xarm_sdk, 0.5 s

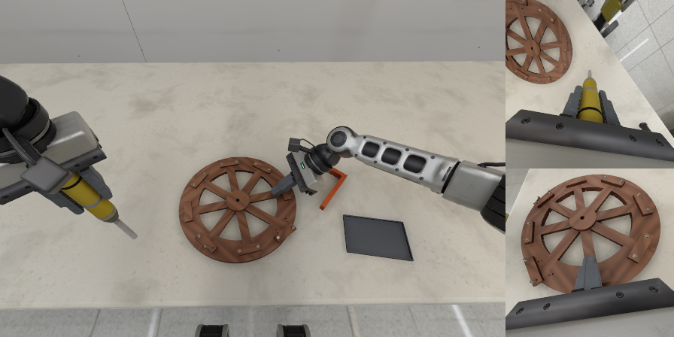R 433 -65 26, -15 66 -73, 97 23 1, 0. L 281 241 254, 0 0 -100, -60 80 0, 30. Base. Head 0 53. Camera 113 0 548, 60 0 -80, 0 -100 0
right.set_servo_cartesian([432.9, -64.7, 26.4, 179.4, -42.9, 103.8])
right.set_gripper_position(0)
left.set_servo_cartesian([280.6, 241.3, 253.8, -179.7, 0.0, -143.2])
left.set_gripper_position(231)
base.move(0.0, 0.0, 0.0)
head.move(0.1, 53.0)

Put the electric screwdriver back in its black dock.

right.set_servo_cartesian([430.0, -65.5, 15.5, 180.2, -42.1, 103.3])
left.set_servo_cartesian([281.0, 355.5, 275.3, -180.0, 0.0, -143.1])
left.set_gripper_position(154)
base.move(-0.1, 0.0, 0.0)
head.move(0.0, 53.0)
